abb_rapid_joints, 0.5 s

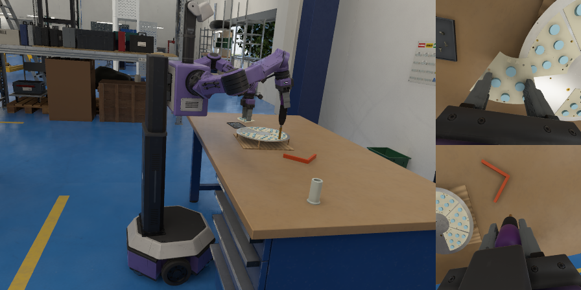R joints 146 80 56 120 -45 -116 86, 446 -358 283, 25 -5 -97, -18 -98 1, 37. L joints 112 37 61 109 -54 -84 -89, 464 126 106, 0 0 -100, 4 -100 0, 57. Torso joints 686. Base. Camera -311 -1701 523, 30 91 -29, 95 -29 8
T_ROB_R: MoveAbsJ [146.5,80.1,55.5,119.6,-44.5,-116.2,86.0], vmax, fine, tool0;
T_ROB_R: g_MoveTo 37.4;
T_ROB_L: MoveAbsJ [111.8,37.3,61.1,108.8,-53.7,-84.0,-88.7], vmax, fine, tool0;
T_ROB_L: g_MoveTo 56.7;
Set_torso [686.1];
Set_base [0.0,0.0,0.0];

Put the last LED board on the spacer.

T_ROB_R: MoveAbsJ [146.5,80.1,55.6,119.7,-44.5,-116.2,86.1], vmax, fine, tool0;
T_ROB_R: g_MoveTo 0.1;
T_ROB_L: MoveAbsJ [102.8,21.8,69.7,103.7,-56.6,-86.1,-113.2], vmax, fine, tool0;
T_ROB_L: g_MoveTo 47.0;
Set_torso [687.3];
Set_base [-0.1,0.0,0.0];
